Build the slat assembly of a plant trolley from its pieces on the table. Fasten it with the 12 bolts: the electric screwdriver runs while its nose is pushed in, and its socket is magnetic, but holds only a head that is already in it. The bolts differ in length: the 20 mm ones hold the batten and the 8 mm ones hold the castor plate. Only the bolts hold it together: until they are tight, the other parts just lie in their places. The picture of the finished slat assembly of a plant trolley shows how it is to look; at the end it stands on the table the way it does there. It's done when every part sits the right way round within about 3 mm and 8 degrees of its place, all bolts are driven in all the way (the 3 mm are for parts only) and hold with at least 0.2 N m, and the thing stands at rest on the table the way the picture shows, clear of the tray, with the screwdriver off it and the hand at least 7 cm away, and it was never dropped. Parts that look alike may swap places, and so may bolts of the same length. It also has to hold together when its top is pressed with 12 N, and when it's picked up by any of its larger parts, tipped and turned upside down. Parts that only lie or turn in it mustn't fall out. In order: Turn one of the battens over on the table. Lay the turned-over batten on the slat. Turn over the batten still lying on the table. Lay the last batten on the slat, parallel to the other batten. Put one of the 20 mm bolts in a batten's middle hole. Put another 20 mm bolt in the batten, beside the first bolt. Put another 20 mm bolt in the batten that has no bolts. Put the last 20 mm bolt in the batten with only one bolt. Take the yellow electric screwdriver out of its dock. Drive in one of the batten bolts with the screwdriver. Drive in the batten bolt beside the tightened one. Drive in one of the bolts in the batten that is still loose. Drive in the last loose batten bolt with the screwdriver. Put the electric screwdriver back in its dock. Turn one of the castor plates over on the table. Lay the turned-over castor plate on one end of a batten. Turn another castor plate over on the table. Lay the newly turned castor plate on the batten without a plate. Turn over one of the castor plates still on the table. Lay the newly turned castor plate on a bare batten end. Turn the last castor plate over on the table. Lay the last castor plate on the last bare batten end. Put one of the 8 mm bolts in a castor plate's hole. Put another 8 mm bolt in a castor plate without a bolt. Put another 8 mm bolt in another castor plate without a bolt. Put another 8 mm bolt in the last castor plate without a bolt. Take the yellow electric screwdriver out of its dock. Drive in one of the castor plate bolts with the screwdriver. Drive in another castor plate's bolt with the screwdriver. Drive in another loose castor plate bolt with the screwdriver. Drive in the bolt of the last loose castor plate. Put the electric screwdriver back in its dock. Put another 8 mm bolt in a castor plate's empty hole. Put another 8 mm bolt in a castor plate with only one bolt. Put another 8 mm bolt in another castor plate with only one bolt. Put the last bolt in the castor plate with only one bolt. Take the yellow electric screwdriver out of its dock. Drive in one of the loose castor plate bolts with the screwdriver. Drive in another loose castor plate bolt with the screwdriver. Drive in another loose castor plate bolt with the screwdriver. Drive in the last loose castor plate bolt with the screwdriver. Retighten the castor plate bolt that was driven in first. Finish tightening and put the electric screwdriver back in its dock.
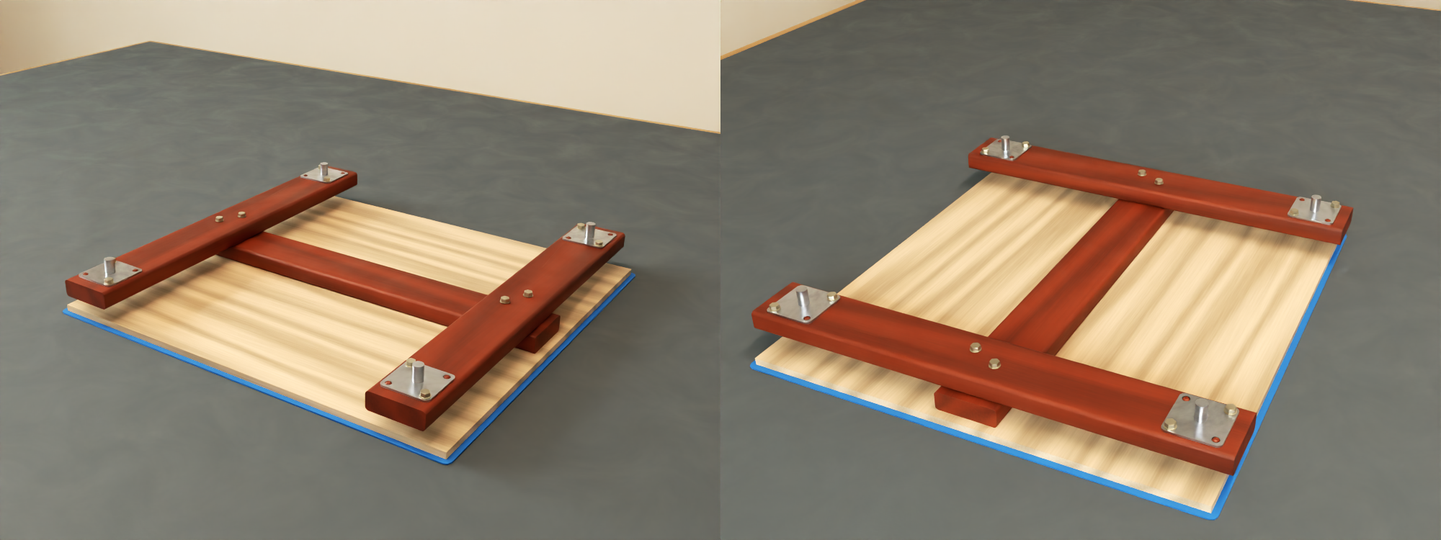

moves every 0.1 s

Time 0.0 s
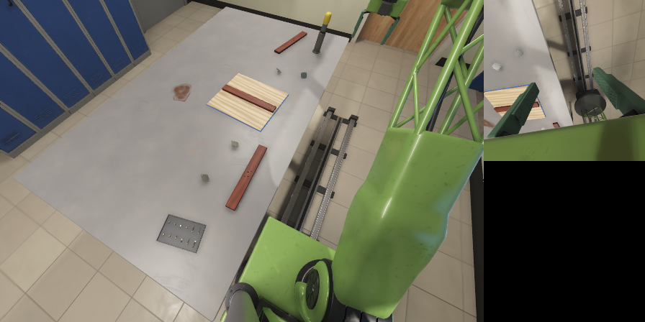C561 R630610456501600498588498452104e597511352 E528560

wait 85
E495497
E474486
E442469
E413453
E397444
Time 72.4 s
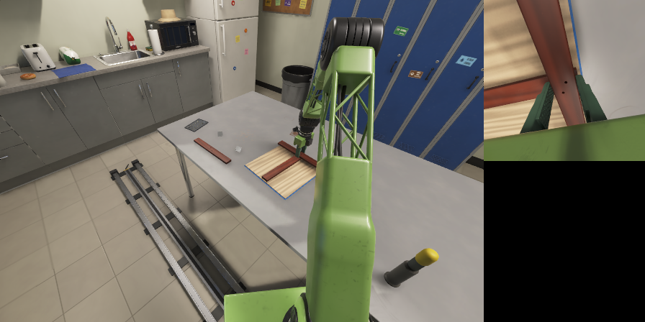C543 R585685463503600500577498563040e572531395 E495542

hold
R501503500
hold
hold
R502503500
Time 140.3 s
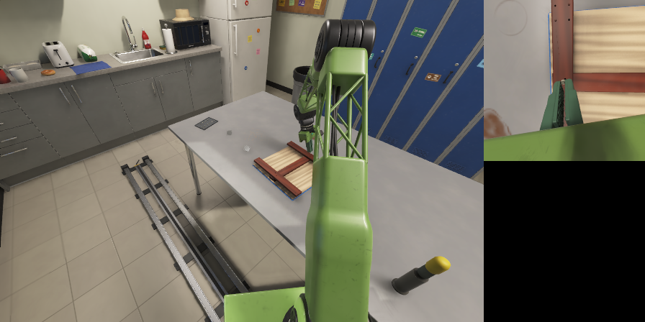C543 R598676459526593475434499425006e569532397 E495542

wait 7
R500503500
R500505500
R500505500
R500504500
R500504500
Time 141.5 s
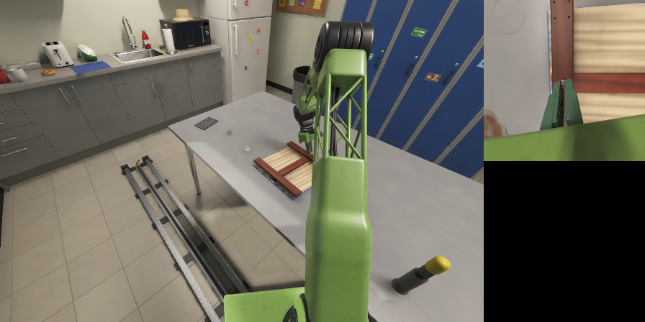C543 R598678459526593475434499425006e569534398 E495542

R500504500
R500503500
R500503500
R500503500
R500503500
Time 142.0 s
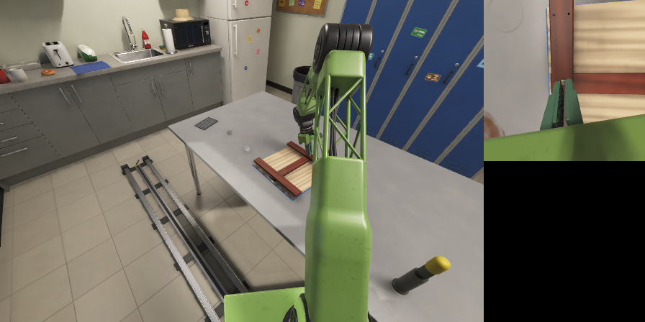C543 R598680459526593475434499425006e569535398 E495542

R500504500
R500505500
R500505500
R500504500
hold
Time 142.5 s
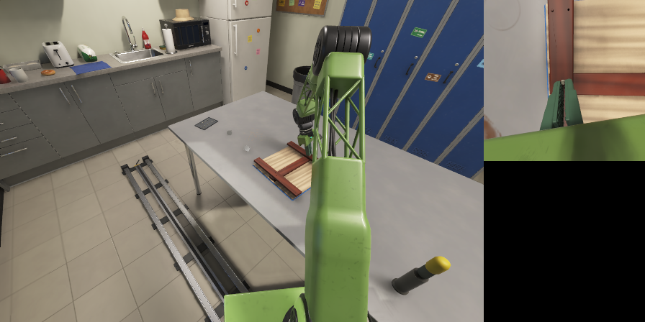C543 R598682459526593475434499425006e569536399 E495542

hold
hold
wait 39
R500500500500500500515
R500500500500500500506
hold
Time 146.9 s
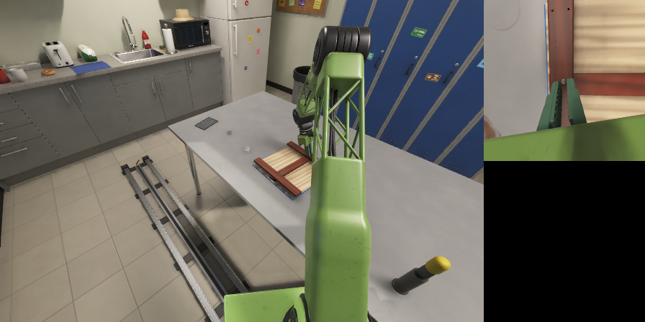C543 R598682459526593475434499425012e569536400 E495542

hold
R500497500
R500491499
R500484499
R500478500
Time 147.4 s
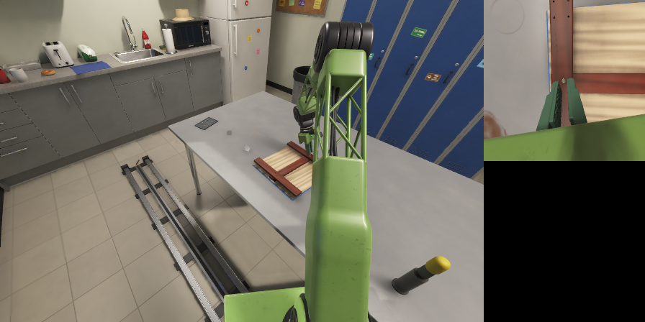C543 R598678459526593475434499425012e569534398 E495542

R500477501
R500481500
R500489500
R501495500
hold
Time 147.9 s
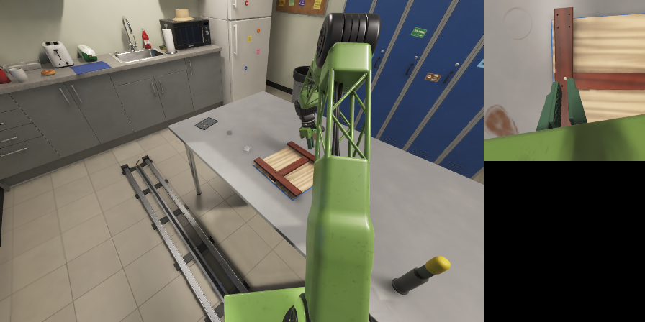C543 R598670459526593475434499425012e569529394 E495542

hold
hold
hold
B503502502
B509506505
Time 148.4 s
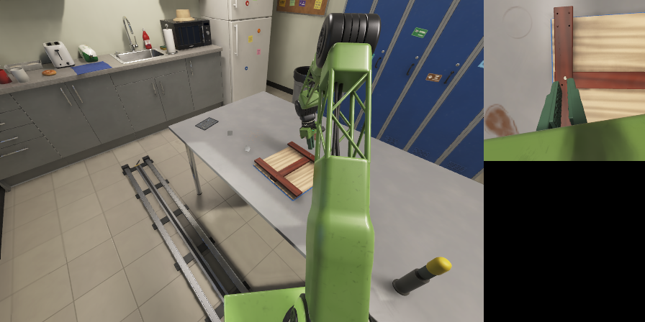C543 R598670459526593475434499425012e569529394 E495542

R499500501 B516512509
B524517513
B531521517
B537525520
B543528523
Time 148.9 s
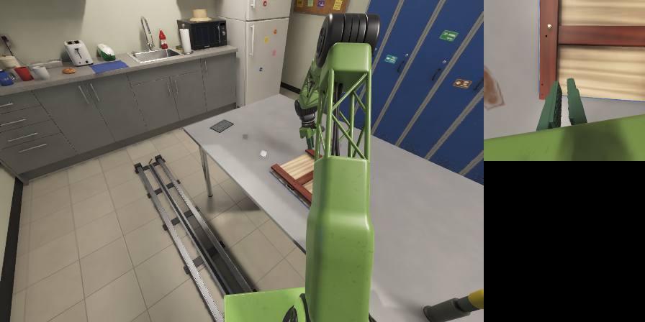C543 R598670459526593475434499425012e569529394 E495542

B548531525
B552532527
B556532529
B558532530
B560531530
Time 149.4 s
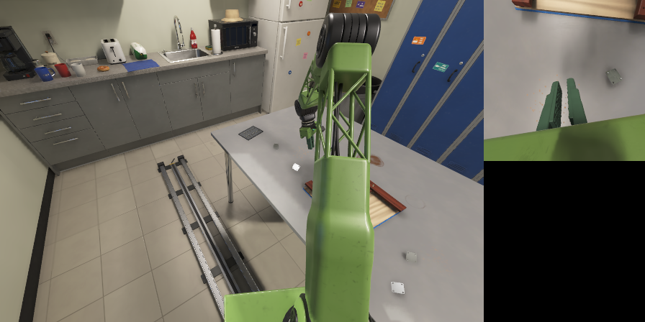C543 R598670459526593475434499425012e572529390 E495542

B560529530
B559527529
B557525528
B554522526
B549518524
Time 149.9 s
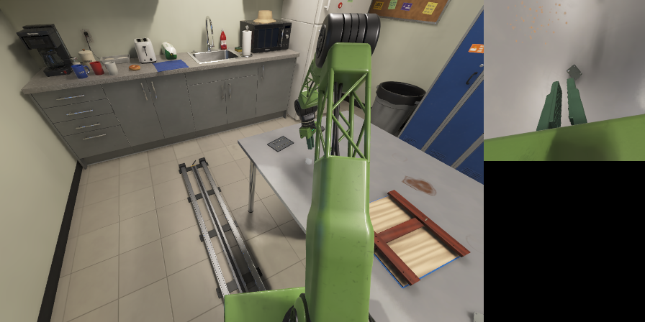C543 R598670459526593475434499425012e569529394 E495542

B543516521
B537513517
B530509514
B522507510
B513505507
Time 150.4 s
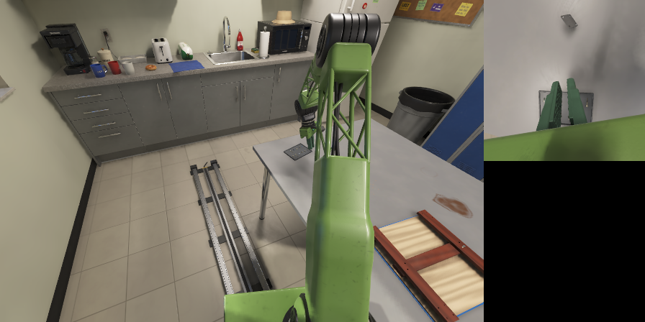C543 R598670459526593475434499425012e569529393 E495542

hold
hold
hold
hold
hold
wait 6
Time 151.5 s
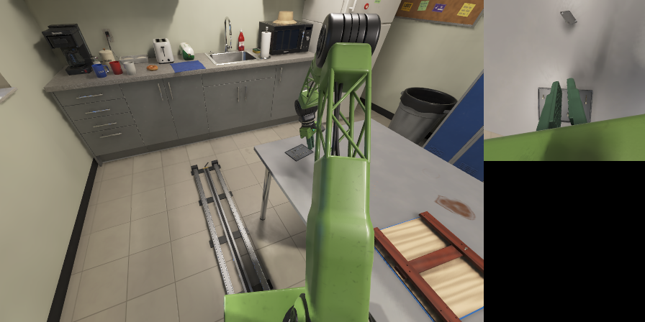C543 R598670459526593475434499425012e569529394 E495542

R500500500500499501500
R498501500497495503500
R496503501494490506505
R493505502491485510500
R493505501488481513500
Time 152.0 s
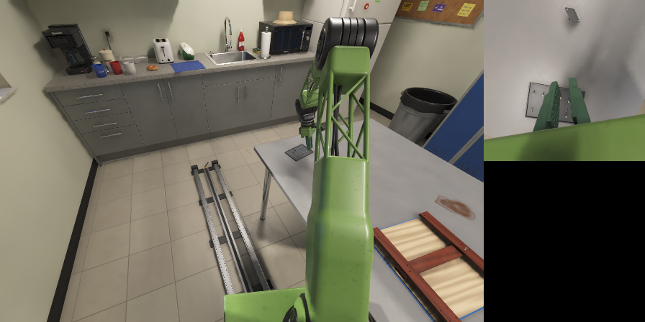C543 R596671460521593471447486417017e569531396 E495542

R492506502487479515500
R492506502487479515500
R493504501487479515500
R493505500487478515504
R493505500486478515500
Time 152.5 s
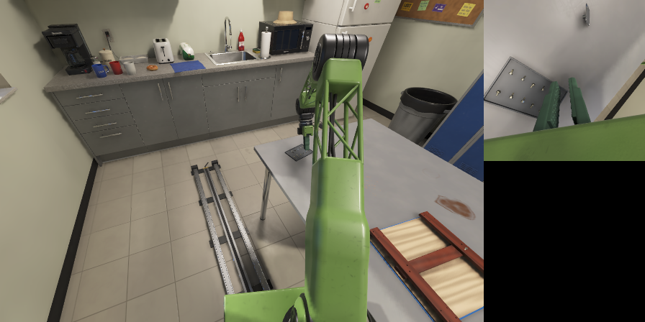C543 R591674460510587452497452412021e571541403 E495542

R493505500486479515500
R494505500487479515500
R495504500487478515500
R495504501487478515500
R495504501486479514500
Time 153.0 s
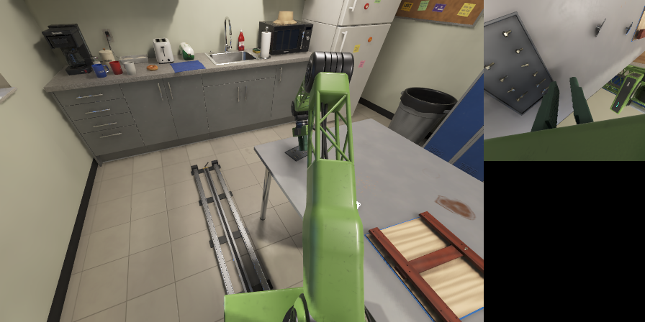C543 R588676461510575435547439436021e570554411 E495542

R496503501486479514504
R496504501487478515503
R496504501487478515500
R496504502487478514500
R497505503486478514500
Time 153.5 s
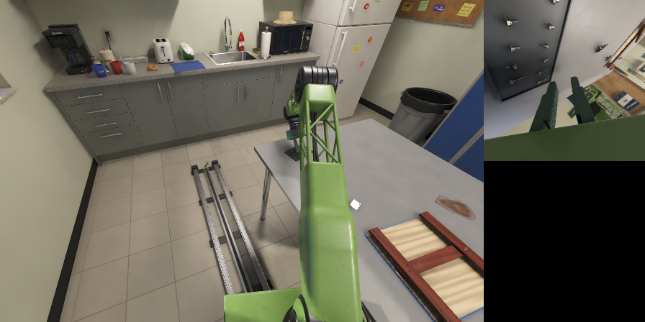C543 R586678462519563425579445474024e565566418 E495542

R497503502486479514503
R497504503487479515500
R498504504487478515503
R498504504487478514500
R497504504487478514500
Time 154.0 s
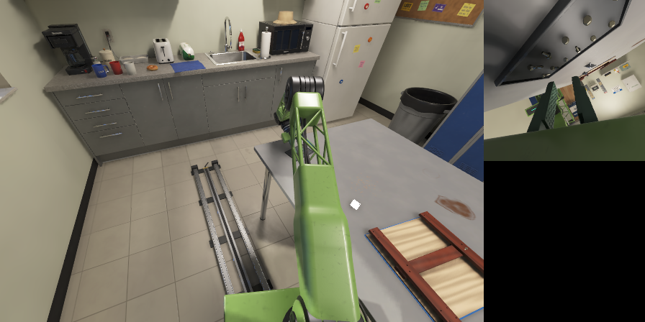C543 R584681463538550422592473527028e558575423 E495542

R497504504487479514500
R497504504488480513500
R498503503491484510505
R498502502493489507500
R500502501496494504500
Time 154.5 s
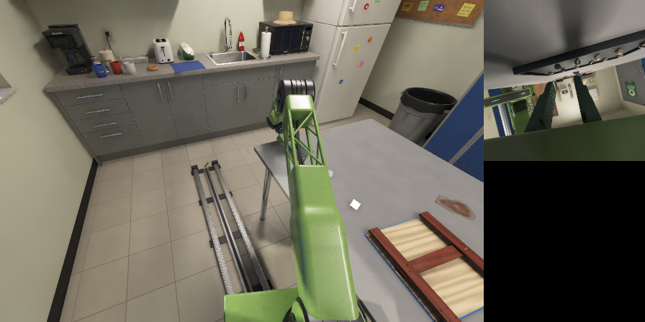C543 R582682465551544426583499556033e551579424 E495542

R500501500499499501497
R500499500
hold
hold
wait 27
R501501500500500500487
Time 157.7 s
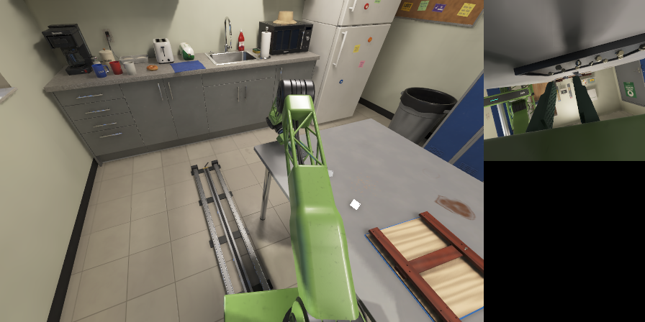C543 R582682465551544426583499556030e551579424 E495542

R503504499
R505507497500500500485
R504507497
R503505498
R501504499
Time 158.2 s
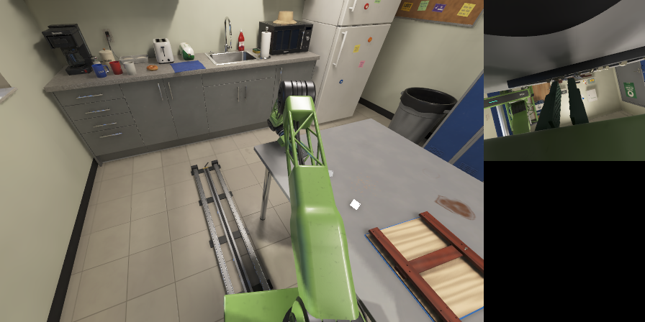C543 R584685464551544426583499556014e552580425 E495542

R500504500
R500504500
R501503500
R500502500
hold
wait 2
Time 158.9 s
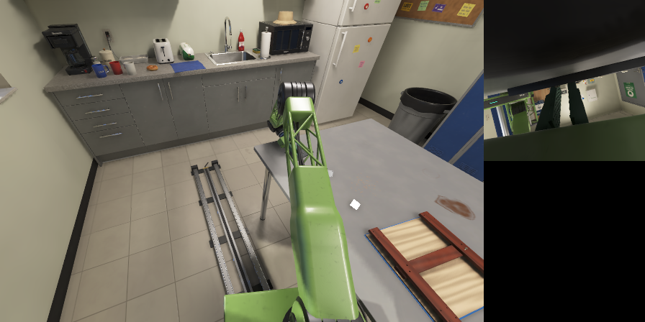C543 R584687464551544426583499556014e552581425 E495542

hold
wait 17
R500502500501500500493
R500502500501500500493
R500502500500499501490
hold
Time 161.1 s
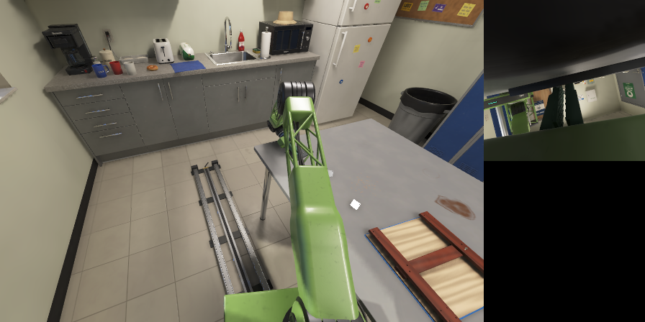C543 R584687464551545427582499557006e552581425 E495542

R501501500500500500500
hold
hold
R500497500
R500491500
R500488500
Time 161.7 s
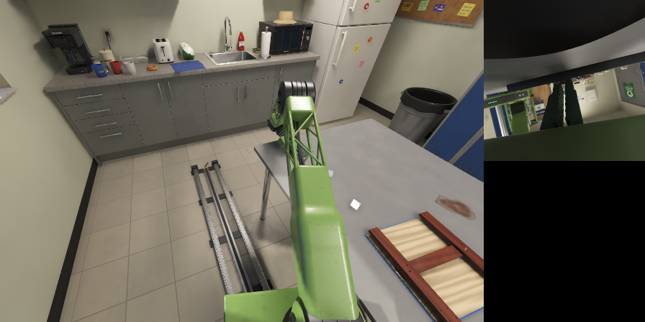C543 R584685464551545427582499557006e552580424 E495542

R500490500
R500495500
hold
hold
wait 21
R500499500
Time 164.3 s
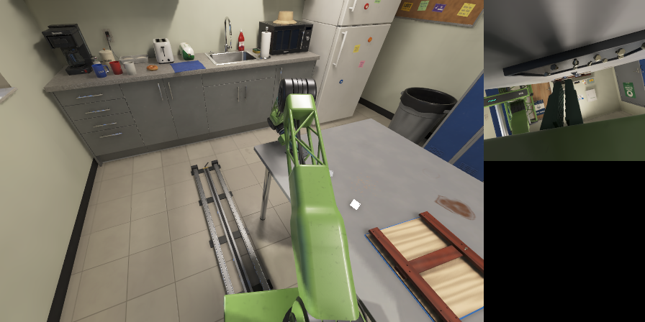C543 R584682464551545427582499557006e552578424 E495542

R500492500
R500484500
R499475500
R499470500
R500474500
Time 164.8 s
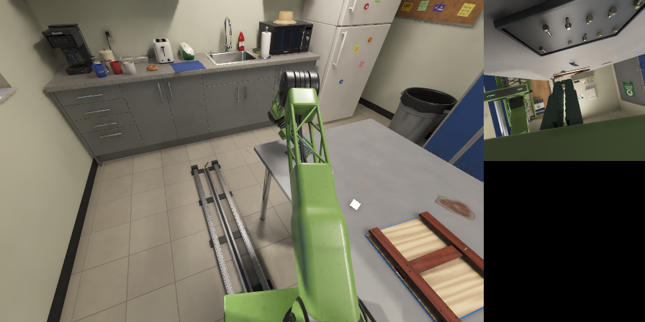C543 R584671464551545427582499557006e552571421 E495542

R500482500
R500491499
R500497499
hold
hold
hold
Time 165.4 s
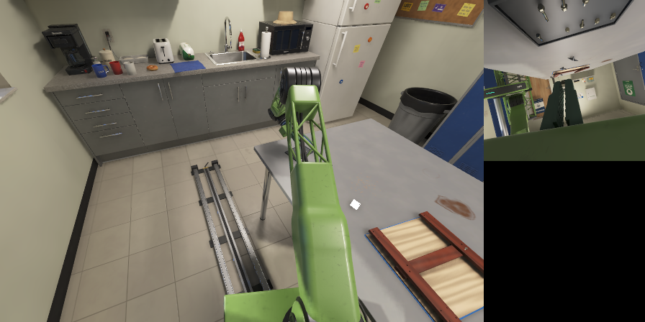C543 R584667464551545427582499557006e552567419 E495542

B497498496
B488496485
R502500500 B475494470
B464489456
B455484444
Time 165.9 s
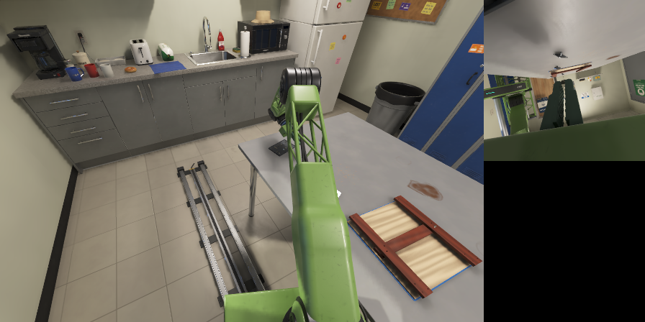C543 R584667464551544427582499557006e547567422 E495542

B448481436
B445477432
B446473430
B449471432
B455471437
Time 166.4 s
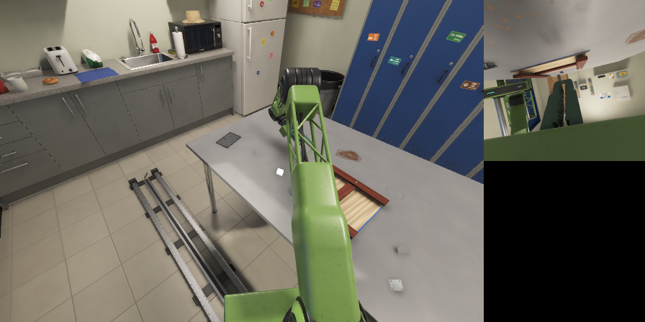C543 R584667464551545426583499557006e546568422 E495542

B462473445
B471477456
B481483469
B491491484
hold
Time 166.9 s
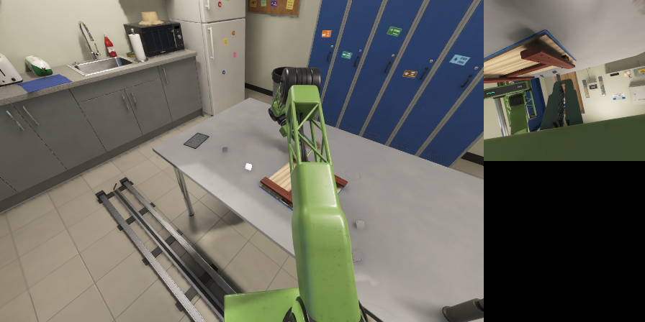C543 R584667464551545426582499557006e552568420 E495542

hold
hold
hold
hold
hold
hold
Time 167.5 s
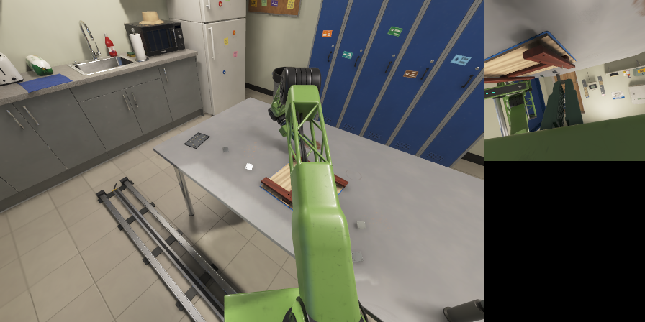C543 R584667464551545427582499557006e552567419 E495542

hold
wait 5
R501500498502504498500
R501500495505508495500
R502499492509513491500
R502499490512518489500
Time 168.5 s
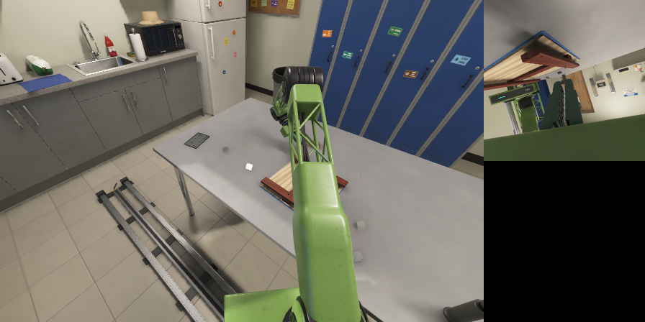C543 R585667462546546424588488546006e554566419 E495542

R503499489514520488500
R503500489514521487500
R502501489514521487500
R503502489514521487500
R503501489514521487500
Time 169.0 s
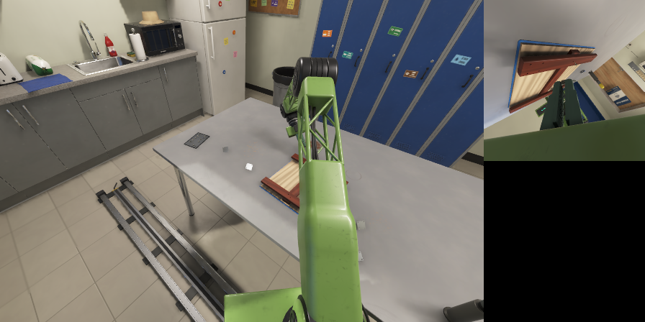C543 R587667456529558424591458502006e562558414 E495542

R504502491514521487500
R504503491514521487500
R504503490514521487500
R504503491514521487500
R504503491514521487500
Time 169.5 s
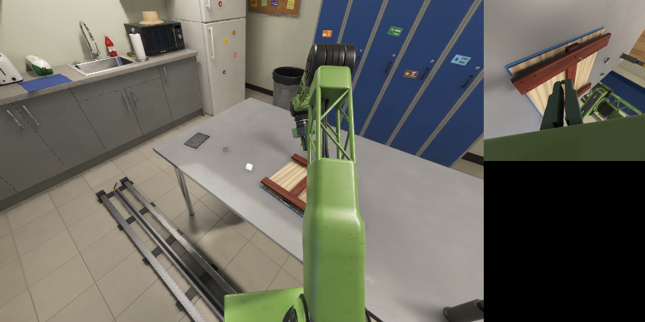C543 R589669450516572432568442455006e568546407 E495542

R505504492514521487500
R507504492514521487500
R506504493514520487500
R506503492514520487500
R506504492514521487500
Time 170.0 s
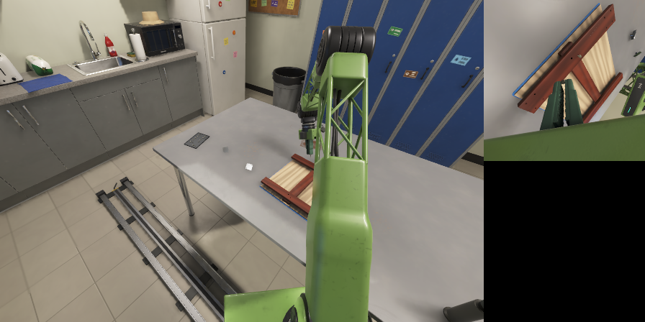C543 R592671446512583446533445423006e572535398 E495542

R507504492515521487500
R507504492514520486500
R507503492514520486500
R507504493514521487500
R508504492514521487500
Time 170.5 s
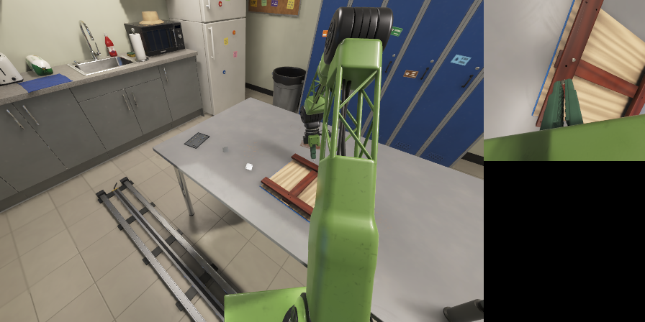C543 R596673442517592465485467407006e572525390 E495542

R509505492514520487500
R508504492513519487500
R506503494510516490500
R504503495507511493500
R503501496504506496500
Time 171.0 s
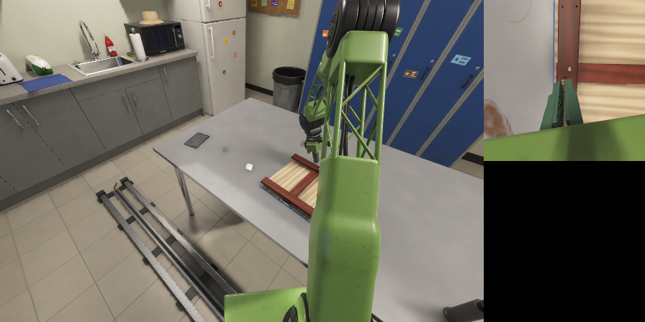C543 R601676437528594479448497415006e571521386 E495542

hold
R501500500
hold
hold
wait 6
R500502500
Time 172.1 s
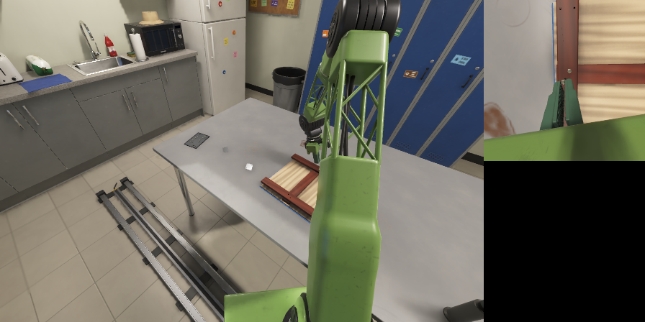C543 R601676437529594480446498416006e571521386 E495542

R500504500
R500505501
R499504501
R499504500
R500504499
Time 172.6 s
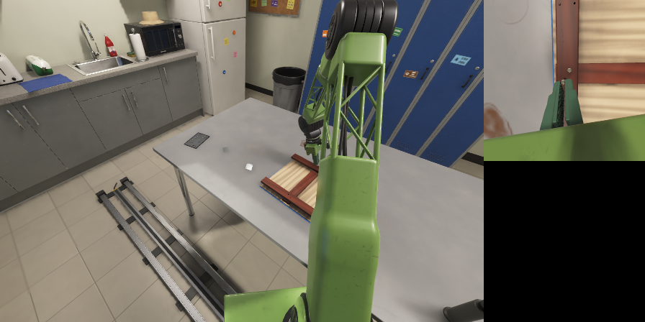C543 R601678437529594480446498416006e571522388 E495542

R501504500
R500503500
R500503500
R500503500
R500504500
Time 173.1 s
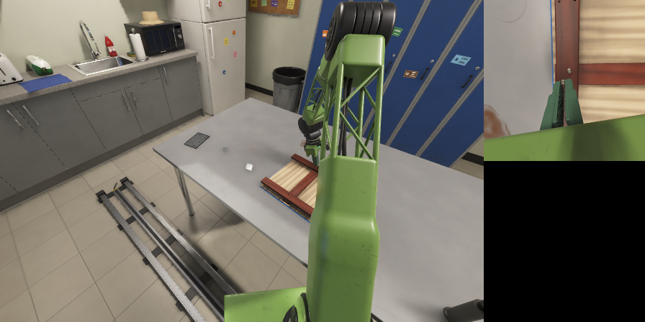C543 R601680437529594480446498416006e572524389 E495542

R500504500
R500504501
R500504501
R500503501
hold
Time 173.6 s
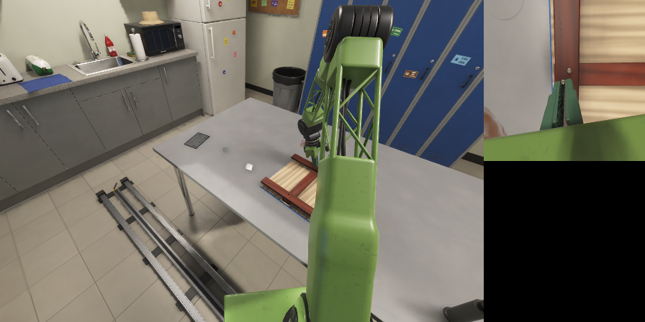C543 R601682437529593479446498416006e572525390 E495542

hold
hold
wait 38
R500500500500500499514
R500500500500500499506
hold
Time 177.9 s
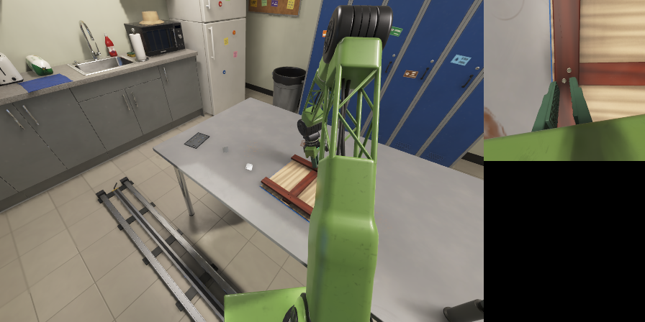C543 R601682437530593479446499416019e572525390 E495542

hold
hold
R501494500
R501487500
R500480499
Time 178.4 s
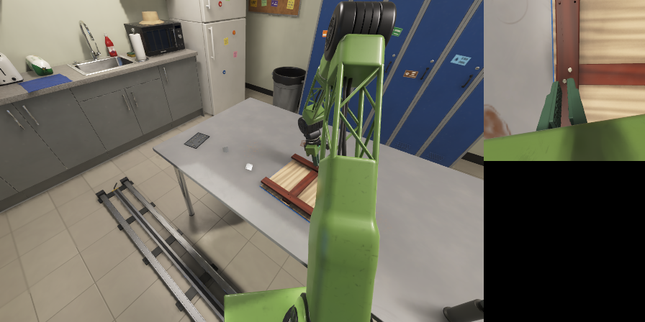C543 R602679437530593480446499416012e571523389 E495542

R499476499
R499479499
R500485500
R500493501
R500497500
